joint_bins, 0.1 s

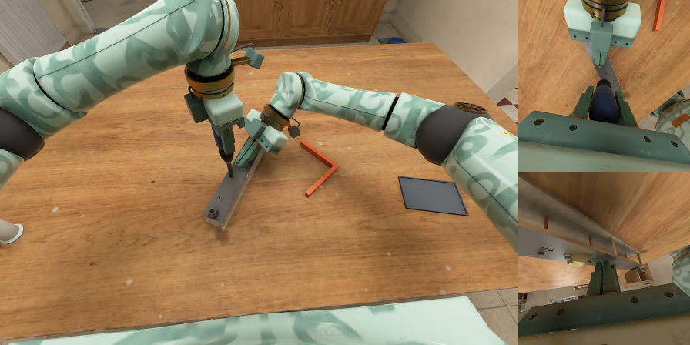R joints 80 20 -86 71 -85 81 75, 497 9 64, -36 62 -69, -86 -50 0, 2. L joints 89 17 -71 102 132 -136 66, 463 38 188, 0 0 -100, -91 -41 0, 37. Torso joints 254. Base. Camera 171 -6 514, 54 -5 -84, -8 -100 0

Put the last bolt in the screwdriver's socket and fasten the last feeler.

128 128 128 128 128 128 128 0 130 128 128 128 130 128 128 62 128 128 128 128
